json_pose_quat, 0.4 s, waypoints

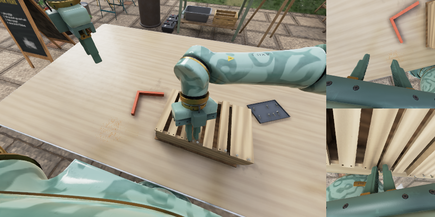R 352 -26 98, -33 -22 -92, 49 -87 4, 11. L 452 331 245, -1 0 -100, -50 -86 1, 49. Base. Head 18 57. Camera 197 22 458, 52 17 -84, 31 -95 0
{"right": {"position": [0.352, -0.026, 0.098], "rotation": [0.069, 0.948, 0.244, -0.193], "gripper": 0.011}, "left": {"position": [0.452, 0.331, 0.245], "rotation": [0.003, 0.966, -0.260, -0.003], "gripper": 0.049}, "base": [0.000, 0.000, 0.000], "head": [0.313, 0.993]}

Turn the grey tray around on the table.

{"right": {"position": [0.353, -0.028, 0.148], "rotation": [0.069, 0.947, 0.246, -0.193]}}
